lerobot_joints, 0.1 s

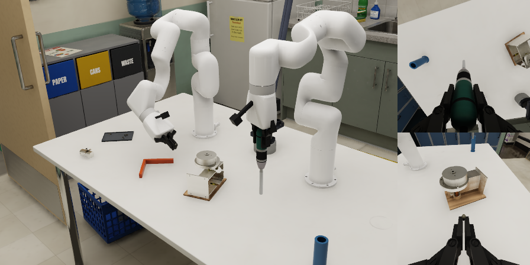R joints -25 1 23 147 70 66 -142, 403 -160 130, -1 86 -51, 100 -1 -4, 3. L joints -6 -15 2 113 0 81 -19, 464 359 344, 0 1 -100, -26 -97 -1, 33. Camera 1446 1161 953, -61 -67 -42, -73 69 -5
{"right_j1.pos": -24.9, "right_j2.pos": 1.1, "right_j3.pos": 22.8, "right_j4.pos": 147.4, "right_j5.pos": 70.2, "right_j6.pos": 65.7, "right_j7.pos": -142.4, "right_grip.pos": 3, "left_j1.pos": -6.3, "left_j2.pos": -14.5, "left_j3.pos": 2.0, "left_j4.pos": 113.1, "left_j5.pos": 0.4, "left_j6.pos": 81.3, "left_j7.pos": -19.2, "left_grip.pos": 37}

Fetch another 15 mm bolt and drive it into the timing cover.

{"right_j1.pos": -22.9, "right_j2.pos": 3.2, "right_j3.pos": 24.5, "right_j4.pos": 147.7, "right_j5.pos": 75.6, "right_j6.pos": 64.0, "right_j7.pos": -147.0, "right_grip.pos": 5, "left_j1.pos": -3.6, "left_j2.pos": -15.6, "left_j3.pos": 6.1, "left_j4.pos": 113.3, "left_j5.pos": 1.7, "left_j6.pos": 82.2, "left_j7.pos": -12.9, "left_grip.pos": 0}
